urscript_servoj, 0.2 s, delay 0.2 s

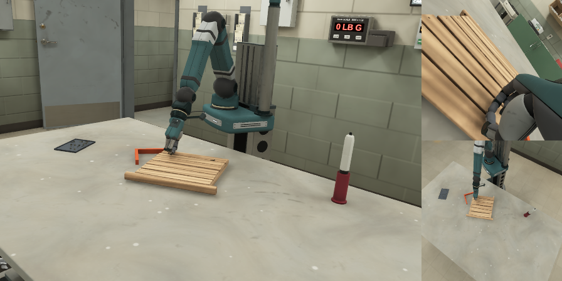R joints -40 26 122 -6 -10, 449 336 28, 8 -7 -99, 67 74 0, 0, tips 17 40 106, 19 53 108, 7 44 69. Torso joints 508. Base. Camera 905 1599 501, -42 -86 -29, -90 42 6
servoj([-0.6956, 0.4578, 2.1314, -0.1019, -0.1738])
rq_move(255)
set_thumb([0.017, 0.040, 0.106])
set_index([0.019, 0.053, 0.108])
set_middle([0.007, 0.044, 0.069])
set_torso([0.508])
set_base([0.000, 0.000, 0.0000])

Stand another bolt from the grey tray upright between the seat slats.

rq_move(246)
set_thumb([0.017, 0.033, 0.106])
set_index([0.018, 0.060, 0.108])
set_middle([0.006, 0.044, 0.072])
set_base([0.000, 0.000, -0.0002])
